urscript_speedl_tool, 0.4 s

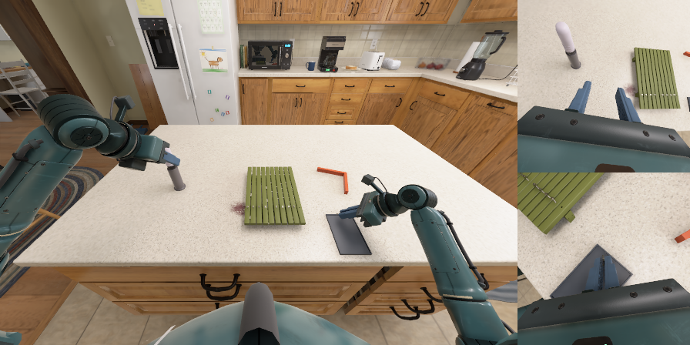R 293 484 373, -48 79 38, 61 -1 80, 6. L -246 262 376, 11 76 64, 98 0 -17, 45. Base. Head 0 39. Camera 523, 0 63 78, 100 0 0

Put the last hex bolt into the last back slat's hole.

speedl(in_tool([0.073, -0.017, -0.046, 0.01, -0.13, -0.67]), a=5) # right
rq_move(247) # right
speedl(in_tool([0.000, 0.000, 0.000, 0.00, 0.00, 0.00]), a=5) # left
rq_move(151) # left
set_base([0.000, 0.000, 0.000])
set_head([0.00, 0.00])
